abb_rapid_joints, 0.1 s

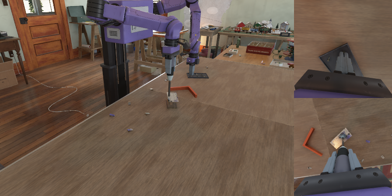R joints 109 56 62 106 -57 -91 -108, 495 -258 194, 1 -1 -100, 2 -100 1, 34. L joints 113 31 22 110 -74 -38 65, 420 238 15, -1 0 -100, 13 99 0, 2. Torso joints 774. Base. Camera 942 -1136 524, -50 74 -45, 83 55 0
T_ROB_R: MoveAbsJ [109.2,56.0,62.5,105.8,-56.5,-91.1,-107.5], vmax, fine, tool0;
T_ROB_R: g_MoveTo 34.4;
T_ROB_L: MoveAbsJ [113.2,30.8,21.9,110.0,-74.2,-37.6,65.3], vmax, fine, tool0;
T_ROB_L: g_MoveTo 1.7;
Set_torso [774.2];
Set_base [0.0,0.0,0.0];

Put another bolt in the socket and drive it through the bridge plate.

T_ROB_R: MoveAbsJ [108.6,56.2,62.3,105.6,-56.9,-90.4,-108.1], vmax, fine, tool0;
T_ROB_R: g_MoveTo 24.4;
T_ROB_L: MoveAbsJ [113.2,30.8,22.0,109.8,-73.8,-37.8,65.1], vmax, fine, tool0;
T_ROB_L: g_MoveTo 0.0;
Set_base [-0.1,0.0,0.0];
